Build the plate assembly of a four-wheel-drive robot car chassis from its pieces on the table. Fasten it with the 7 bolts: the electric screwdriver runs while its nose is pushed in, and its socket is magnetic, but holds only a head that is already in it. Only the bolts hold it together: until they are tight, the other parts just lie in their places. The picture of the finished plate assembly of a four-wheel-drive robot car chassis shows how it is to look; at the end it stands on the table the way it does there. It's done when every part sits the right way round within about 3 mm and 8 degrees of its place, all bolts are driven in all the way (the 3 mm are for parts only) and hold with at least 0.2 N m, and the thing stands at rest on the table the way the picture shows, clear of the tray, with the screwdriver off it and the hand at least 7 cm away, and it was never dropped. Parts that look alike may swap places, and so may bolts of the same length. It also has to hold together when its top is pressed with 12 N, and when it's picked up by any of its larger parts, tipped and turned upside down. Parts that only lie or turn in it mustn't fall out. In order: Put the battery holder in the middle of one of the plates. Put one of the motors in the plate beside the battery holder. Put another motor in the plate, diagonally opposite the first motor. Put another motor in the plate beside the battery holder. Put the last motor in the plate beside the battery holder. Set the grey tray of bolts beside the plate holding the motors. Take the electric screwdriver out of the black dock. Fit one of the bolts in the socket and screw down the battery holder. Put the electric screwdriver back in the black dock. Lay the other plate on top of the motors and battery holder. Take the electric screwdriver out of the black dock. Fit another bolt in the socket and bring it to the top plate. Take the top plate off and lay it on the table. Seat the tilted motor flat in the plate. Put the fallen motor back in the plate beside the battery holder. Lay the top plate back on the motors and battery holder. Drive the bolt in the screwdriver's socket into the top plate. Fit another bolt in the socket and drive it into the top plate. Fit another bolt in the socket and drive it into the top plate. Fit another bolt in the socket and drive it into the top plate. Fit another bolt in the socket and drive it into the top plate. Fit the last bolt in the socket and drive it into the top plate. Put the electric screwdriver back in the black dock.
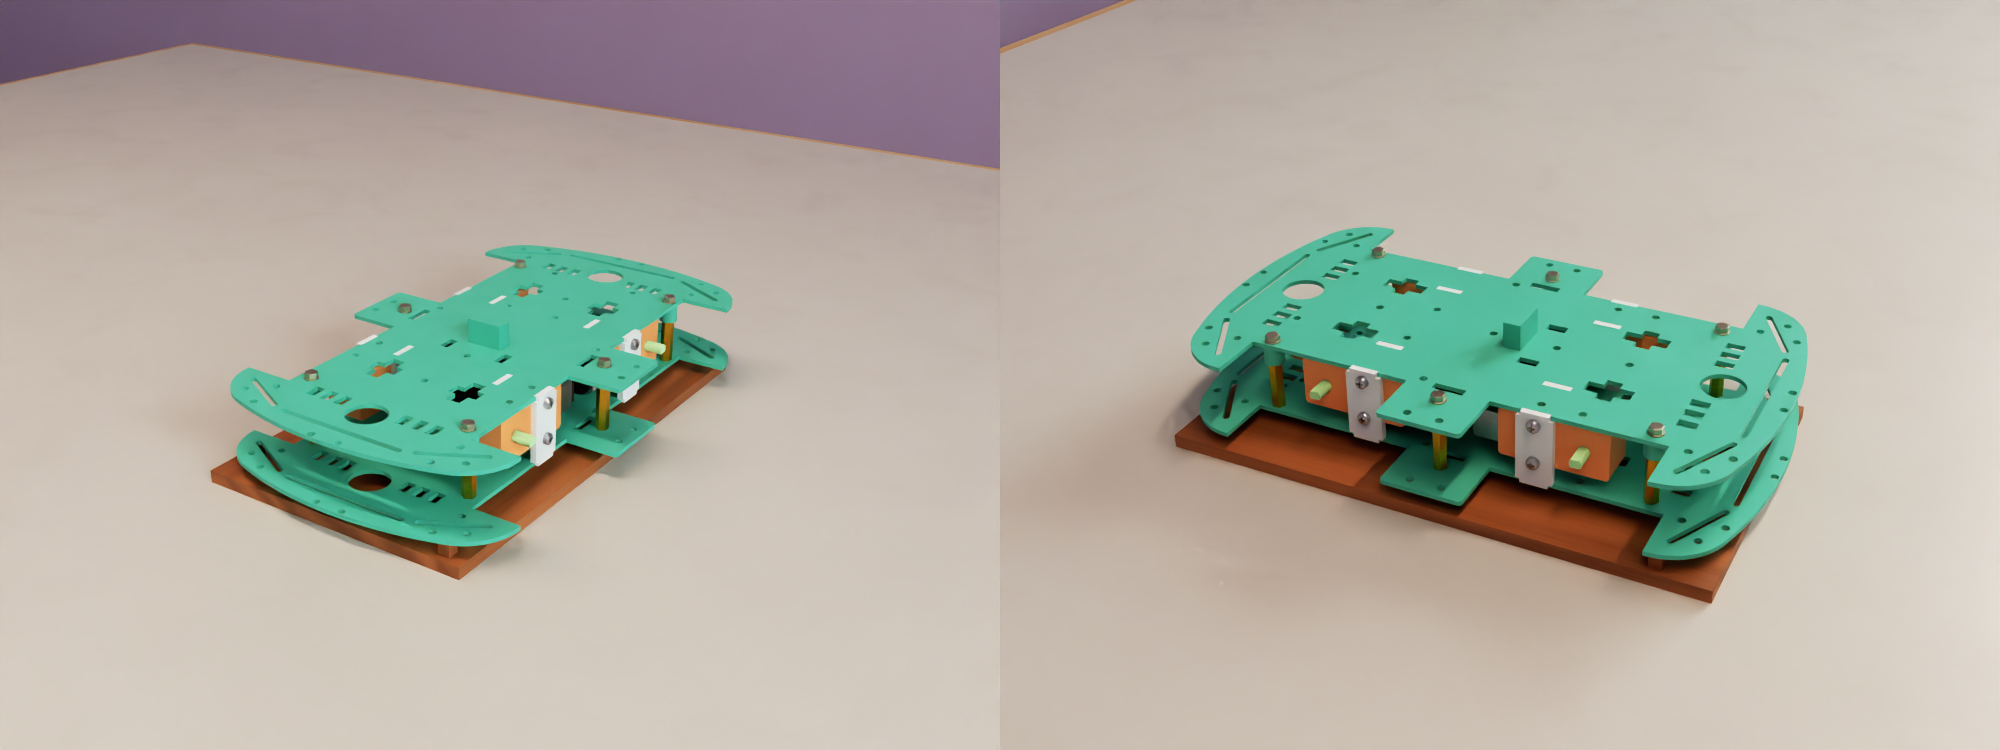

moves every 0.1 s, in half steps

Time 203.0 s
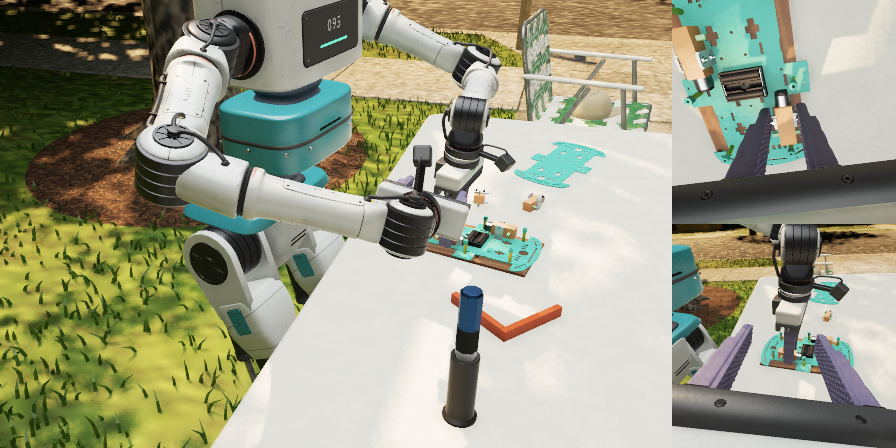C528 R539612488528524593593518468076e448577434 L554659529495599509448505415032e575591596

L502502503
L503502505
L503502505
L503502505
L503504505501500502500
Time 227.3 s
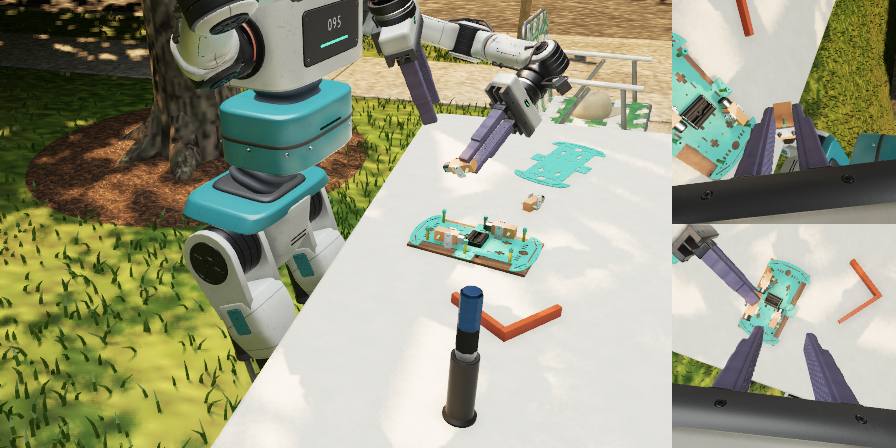C528 R539586510538591517482525405050e464527442 L560620531438561451443422474021e577585634

R503510515483544511500 L473478425489476553500
R507522507488532508500 L477484431490478554500
R512536504493522504500 L480490439490482554500
R514548500497512502500 L485492450491486549500
R518552498e528508510 L488494463493490540500
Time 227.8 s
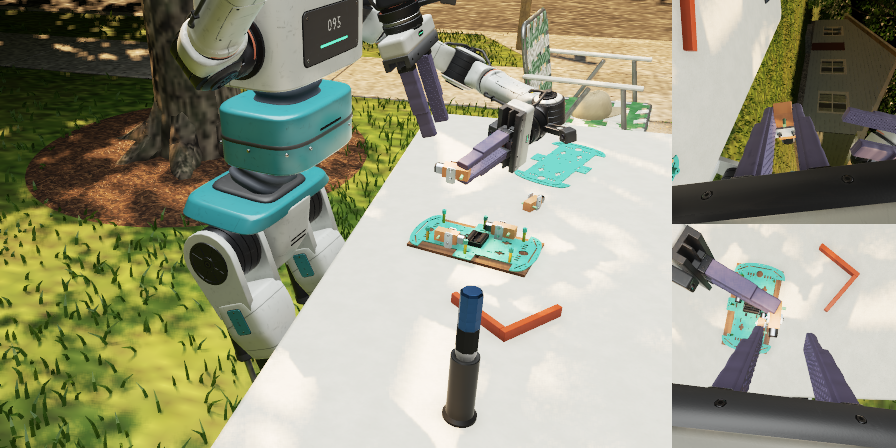C528 R541594512534594497455513411050e478518453 L554616513427521435494403476021e573598626

R518548498 L494496475495492529500
R514540500 L497500488497496518500
R509528499
R504516500 L499500498
R502508499
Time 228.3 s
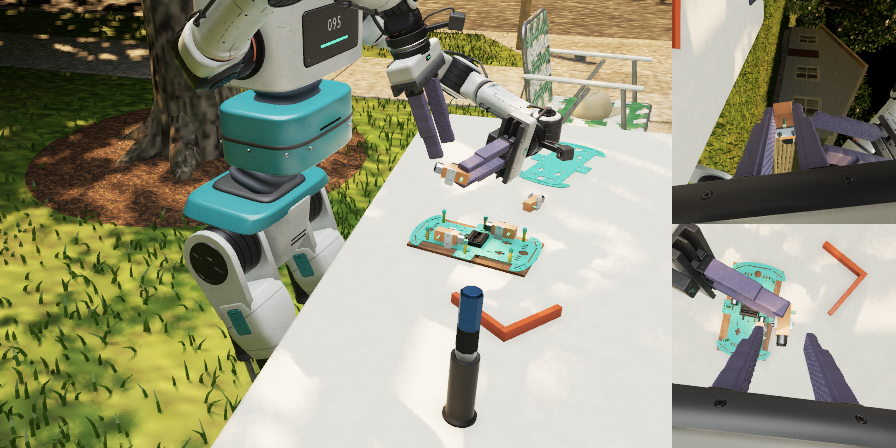C528 R545604512534594497456513411050e482521453 L553615509427508432510403478021e571603623

R500502500 L498500501500500500500
hold
hold
L500498500
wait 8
R503502501
